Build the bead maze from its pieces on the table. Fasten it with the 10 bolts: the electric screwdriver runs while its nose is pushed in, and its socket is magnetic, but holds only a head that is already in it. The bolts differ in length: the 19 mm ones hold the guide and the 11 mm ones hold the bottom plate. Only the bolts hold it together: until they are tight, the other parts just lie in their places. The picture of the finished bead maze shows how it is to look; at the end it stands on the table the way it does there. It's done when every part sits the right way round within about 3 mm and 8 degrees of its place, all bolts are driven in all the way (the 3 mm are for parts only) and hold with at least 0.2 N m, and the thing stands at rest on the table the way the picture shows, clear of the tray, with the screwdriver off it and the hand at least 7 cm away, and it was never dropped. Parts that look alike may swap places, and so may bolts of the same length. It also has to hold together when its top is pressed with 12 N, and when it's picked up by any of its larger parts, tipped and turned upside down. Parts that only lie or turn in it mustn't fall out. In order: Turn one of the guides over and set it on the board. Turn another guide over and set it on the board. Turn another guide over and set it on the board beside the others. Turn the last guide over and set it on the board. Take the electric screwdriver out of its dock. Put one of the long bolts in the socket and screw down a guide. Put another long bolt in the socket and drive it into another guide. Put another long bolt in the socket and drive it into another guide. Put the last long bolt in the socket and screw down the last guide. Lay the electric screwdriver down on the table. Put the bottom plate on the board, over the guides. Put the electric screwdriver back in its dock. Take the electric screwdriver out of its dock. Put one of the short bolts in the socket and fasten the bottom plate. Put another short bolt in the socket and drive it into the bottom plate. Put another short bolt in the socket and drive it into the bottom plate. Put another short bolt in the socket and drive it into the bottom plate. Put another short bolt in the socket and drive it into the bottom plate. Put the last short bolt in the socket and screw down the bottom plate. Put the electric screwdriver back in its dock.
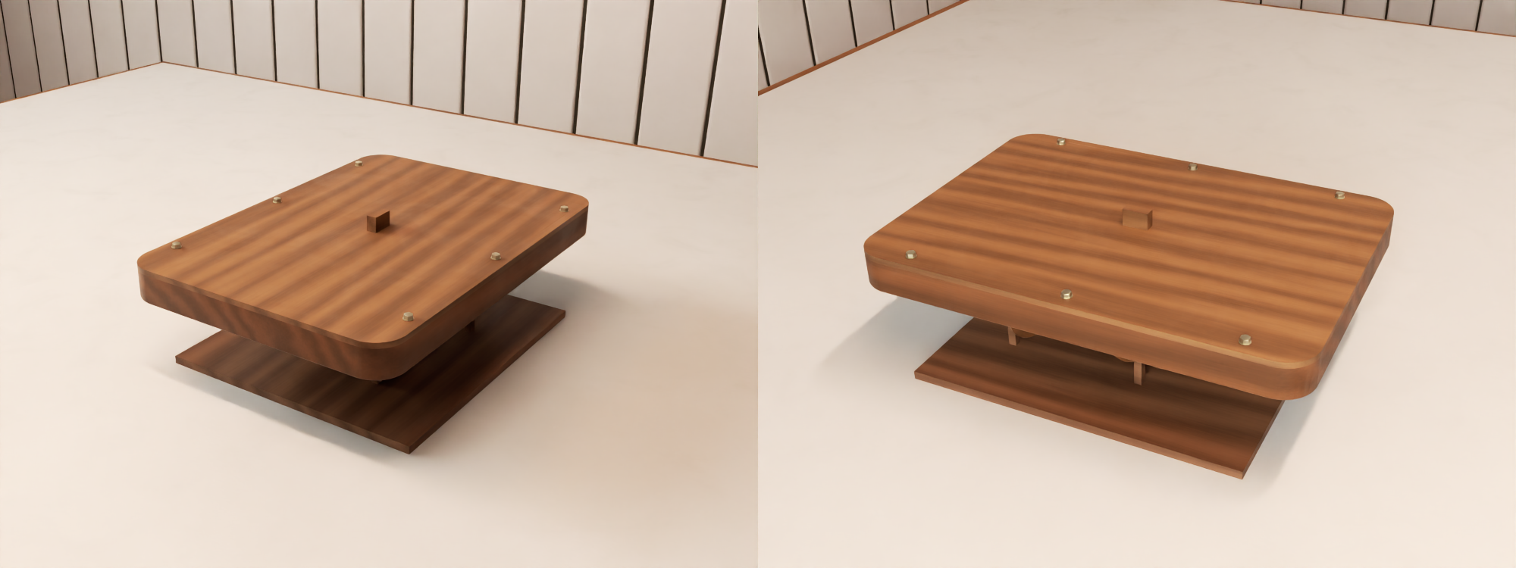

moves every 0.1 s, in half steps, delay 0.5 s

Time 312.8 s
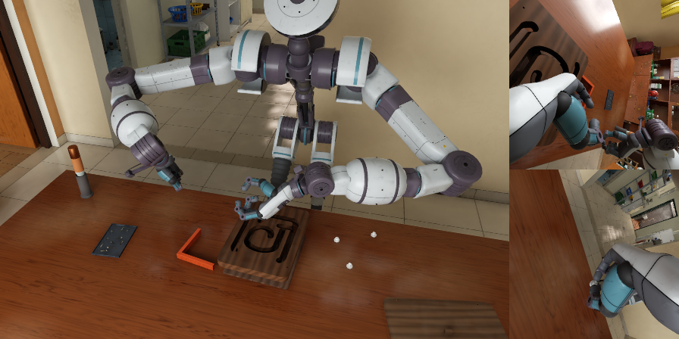C535 R432722547548588498480513597002t524541633i527572635m509555581e374656622 L487698502412500547533429562015t524467633i526417636m508445593e656689513

R503484483491502480500
R503484483491502480500
R504484485491502480500
R504486485491502480500
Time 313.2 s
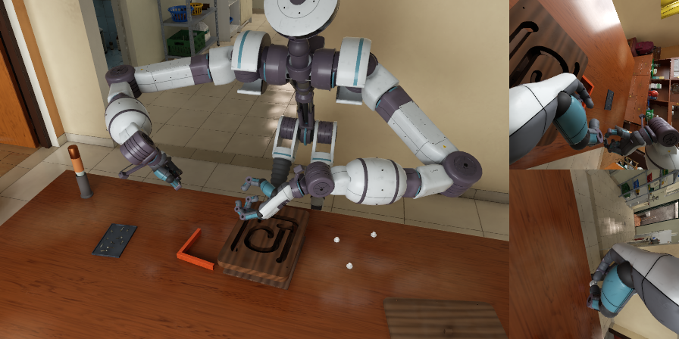C535 R434718543561579493484521597002t524541633i527572635m509555581e373655624 L487698502412500547533429562015t524467633i526417636m508445593e656689513

R504486485489504481500
R504486485489504481500
R505484487489504481500
R505486487487504482500
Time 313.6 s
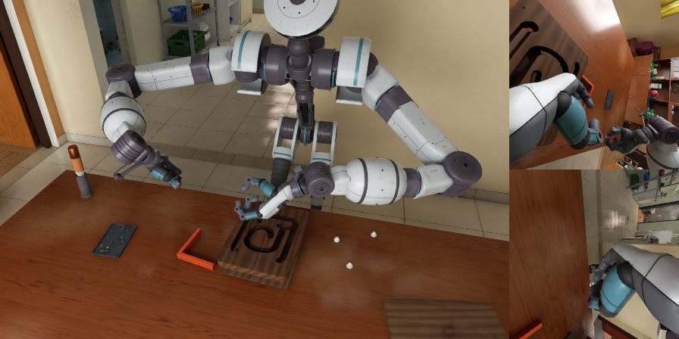C535 R435714539571569488488528595002t524541633i527572635m509555581e373654626 L487698502412500547533429562015t524467633i526417636m508445593e656689513

R504486485487504482500
R505486487488504484500
R505484487486504484500
R506484489485504483500
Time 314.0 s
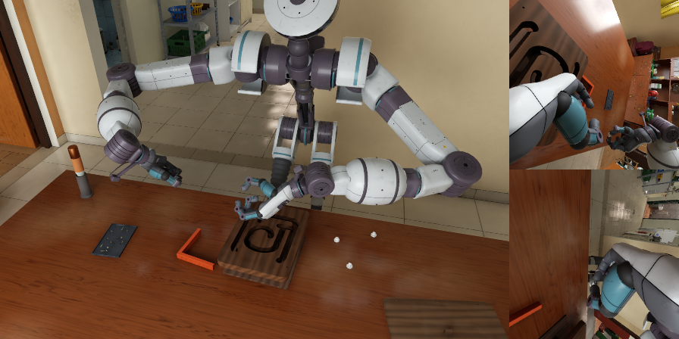C535 R436711536579558482495536593002t524541633i527572635m509555581e373654628 L487698502412500547533429562015t524467633i526417636m508445593e656689513

R506484489485504483500
R505486487484506485500
R503486488484506485500
R504486489484506485500
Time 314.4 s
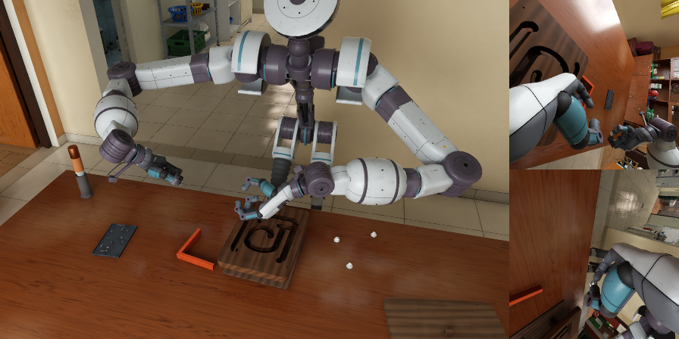C535 R437707533585546475502544590002t525541633i527572635m509555581e373654630 L487698502412500547533429562015t524467633i526417636m508445593e656689513

R504484489484506485500
R506484489482506486500 L493500503
R506484489482506486500 L484500508
R507484488482508486500 L464500517
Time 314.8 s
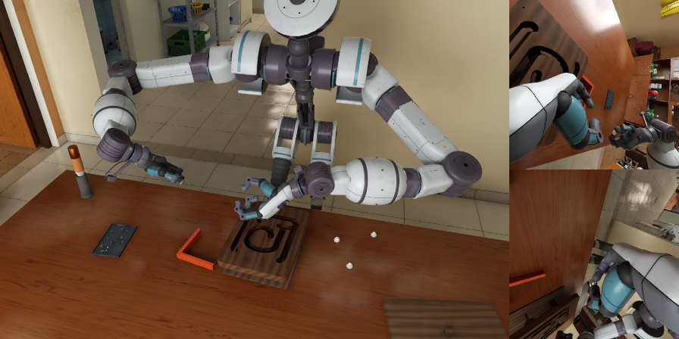C535 R439703530589534468510553584002t525541633i527572635m509555581e373653634 L487698502412500547533429562015t524467633i526417636m508445593e656689513

R507484488482508486500 L446500525
R511486486483506488500 L431502537e431536484
R515488484483506488500 L424502540
R521490484487506491500 L426500539
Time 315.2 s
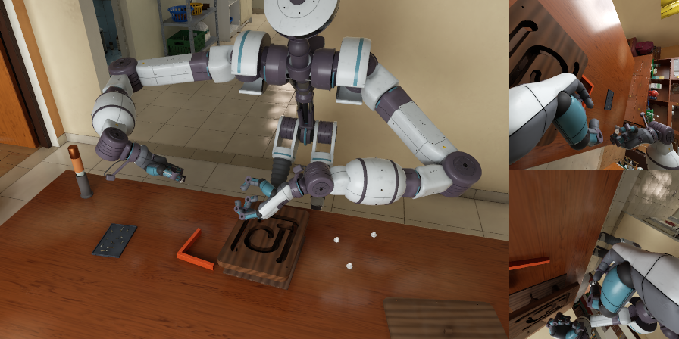C535 R440700527590520462519561577002t525541633i527572635m509555581e373652637 L486698502412500547533429562015t524467633i526417636m508445593e656689513

R525494484490504493500 L433500536500500500500
R527492483494504496500 L448498531
R526496485495502498500 L461500525
R521498488 L473500517
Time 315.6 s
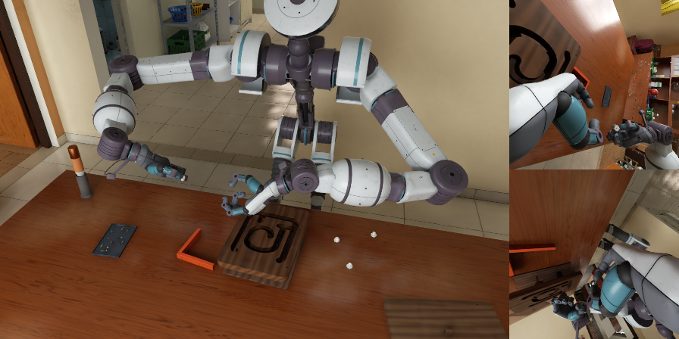C535 R442696524590507456528568568002t525541633i527572635m509555581e373651640 L474698508412500547533429562015t524467633i526417636m508445593e646695510

R516500492 L479500512
R509500496i501497499 L489500505
R504500498 L495500503
hold
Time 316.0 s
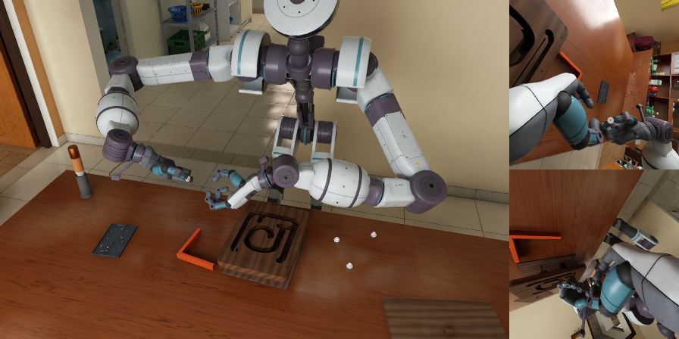C535 R447694520588500453533570563002t525541633i527572635m509555581e373652639 L462698515412500547533429562015t524467633i526417636m508445593e632703509

Rt500503498
hold
hold
hold
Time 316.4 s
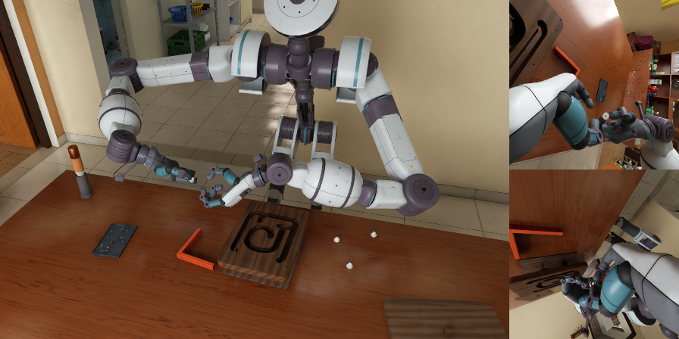C535 R450694519588500453533571562002t525541633i527572635m509555581e373653638 L458698517412500547533429562015t524467633i526417636m508445593e626706509

hold
hold
hold
L497498499
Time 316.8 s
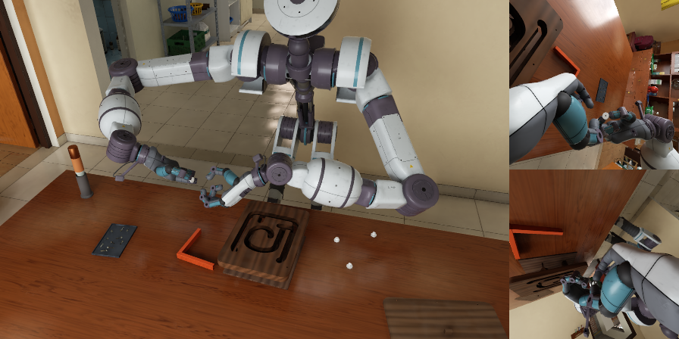C535 R450694519588500453533571562002t524541633i527573635m509555581e373653638 L458698517412500547533429562015t524467633i526417636m508445593e626706509

L491496500
L482494500
L475492498
L471490500
L470490503e467498491
L474494506
L479498508
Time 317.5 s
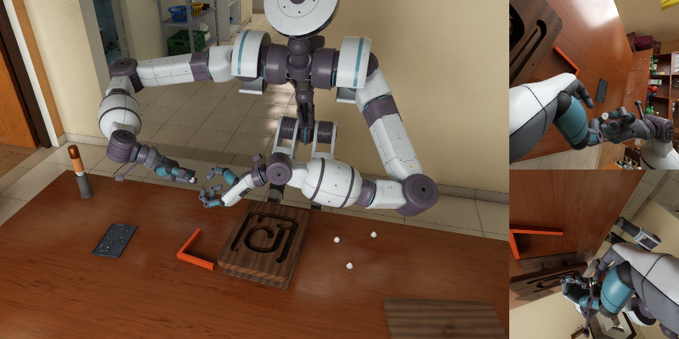C535 R450694519588500453533571562002t524541633i527573635m509555581e373653638 L457698517412500547533429562015t524467633i526417636m508445593e625706509

L486502509
L492500506
L495500504
L496500502
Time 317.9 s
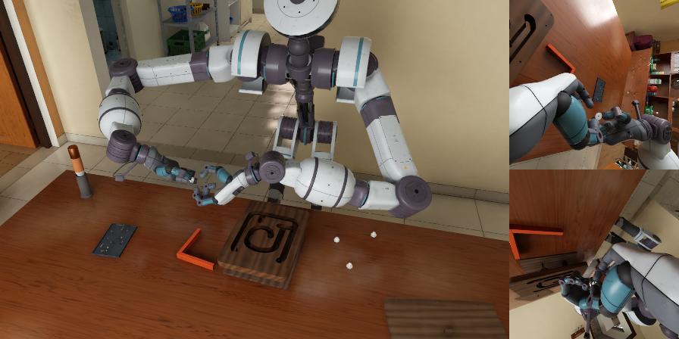C535 R450694519588500453533571562002t524541633i527573635m509555581e373653638 L452696517412500547533429562015t524467633i526417636m508445593e619707507

hold
hold
hold
Lt500498500i500502500
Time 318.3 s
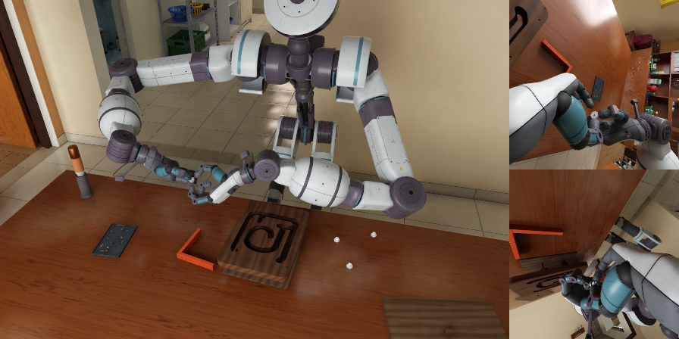C535 R450694519588500453533571562002t524541633i527573635m509555581e373653638 L449696518412500547533429562015t524467633i526417636m508445593e616707507

Lt500495500i500505500
hold
Li500504500
Li500502500
Lt500499500
Lt500502500i500502499m500500499
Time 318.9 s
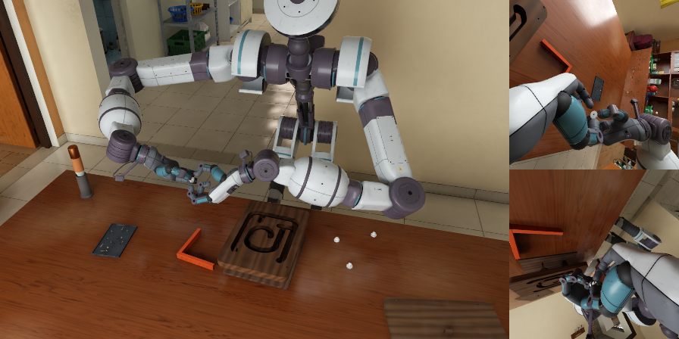C535 R450694519588500453533571562002t524541633i527573635m509555581e373653638 L448696519412500547533429562014t524466633i526417636m508445593e615708507

Lt501499499i501504498m500501496
Ri500496498
Lt500498499i500504499m500500496
Rt501503499 Li500503500m500500496
Lt500499500m500500496
Lt500498500i500502500m500500496
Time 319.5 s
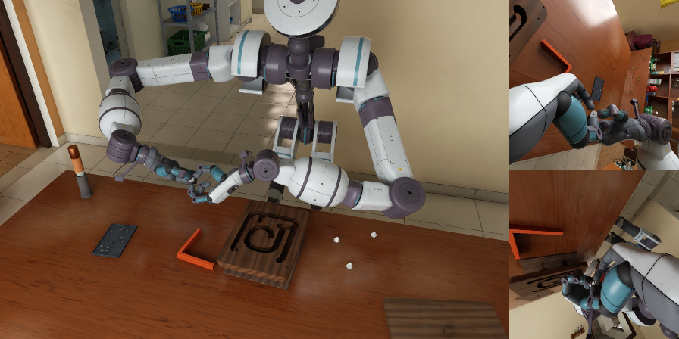C535 R450694519588500453533571562002t524541633i527573635m509555581e373653638 L448696519412500547533429562008t524462633i526423635m509445593e615708507

Lt500498500i500503500m500500496
Lt500498500m500500496
Lt500498500m500499497
Lt500497500i500504499
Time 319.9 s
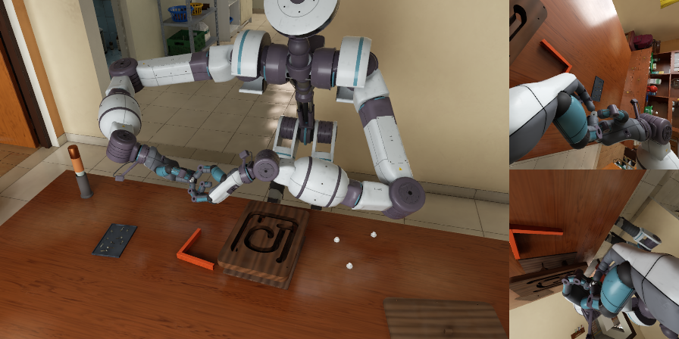C535 R450694519588500453533571562002t524541633i527572635m509555581e373653638 L448696519412500547533429562004t524461632i527427634m509446587e615708507

hold
Lt500497499i501504498
hold
hold
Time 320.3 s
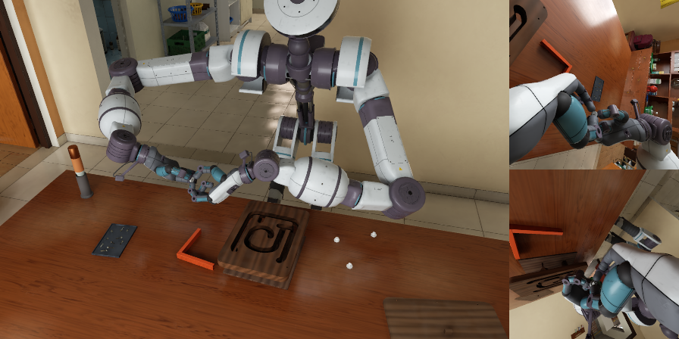C535 R450694519588500453533571562002t525541633i527572635m509555581e373653638 L448696519412500547533429562002t524460632i527428635m509446582e615708507

hold
hold
Rt500503499i500497499
Rt500501500i500499500
Rt500499500i500501500
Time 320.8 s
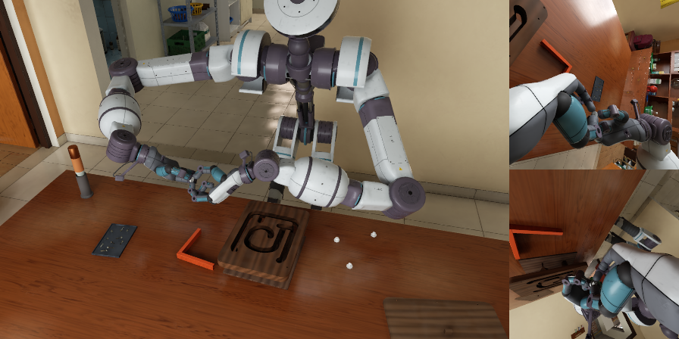C535 R450694519588500453533571562002t525541633i527572635m509555581e373653638 L448696519412500547533429562002t524459633i527428636m509445581e615708507

hold
Rt500499500
Rt500498500i500502500
Rt500497500i499503500
Rt500494500i499507500m500500502
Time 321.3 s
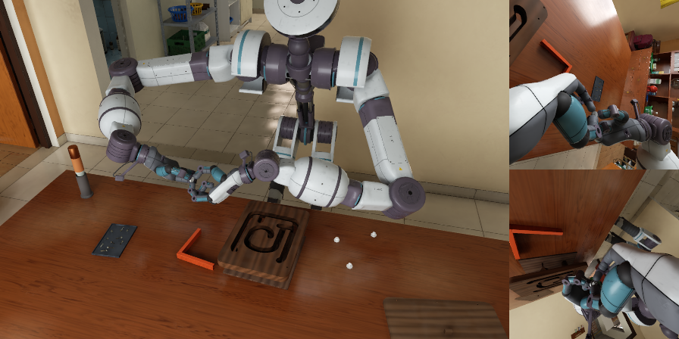C535 R450694519588500453533571562002t524541633i527572635m509555581e373653638 L448696519412500547533429562002t524459633i527428635m509445581e615708507

Rt500494500i499508500m500499507
Rt500496500m500500508
Rm500500507 Lt501497499
Rm500500505
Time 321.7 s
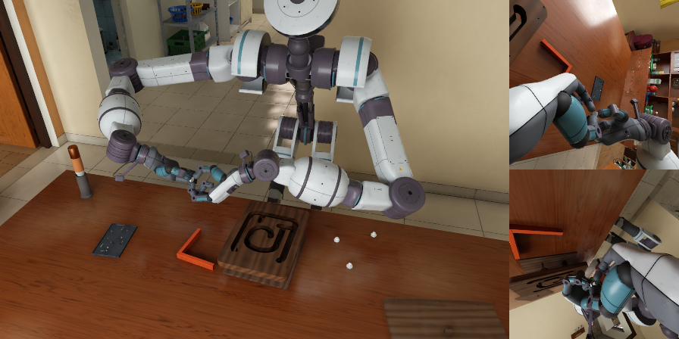C535 R450694519588500453533571562005t524539633i527574635m509555581e373653638 L448696519412500547533429562002t524459633i527428635m509445581e615708507

hold
Rm500500502
hold
hold
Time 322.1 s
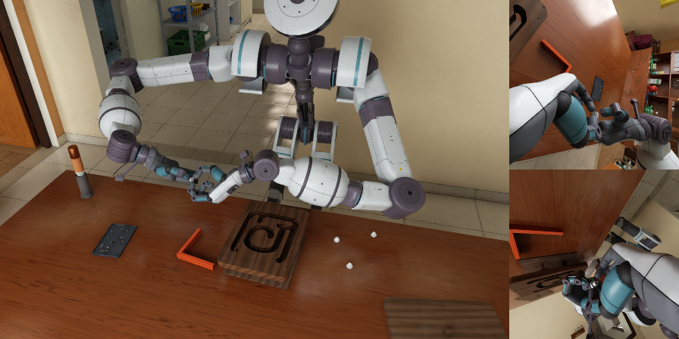C535 R450694519588500453533571562014t524534633i526582635m509554588e373653638 L448696519412500547533429562002t524459633i527428635m509445581e615708507

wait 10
L502500499
R496500502 L504500498
R490500507 L507500497
R481500511 L511500495499500498500
R474500515502500499500 L513500494500502496500i500503499
R470500516504502500500 L514502496498502492500
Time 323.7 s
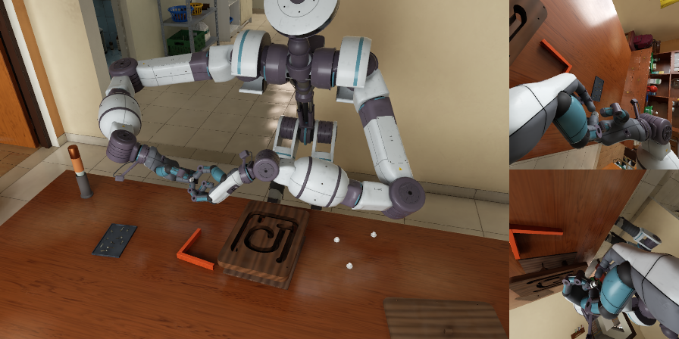C535 R450694519588500453533571562015t524533633i526582635m509554592e373653638 L448696519412500547533429562003t525459633i527428635m509445581e615708507

R469500514507504501500i500501500 L513502494499504489500
R469496514512506503500 L511502495499504487500t501496498i501504498
R473492513518508505500 L509502496498504486500
R480488509522512505500 L506504499497504484500
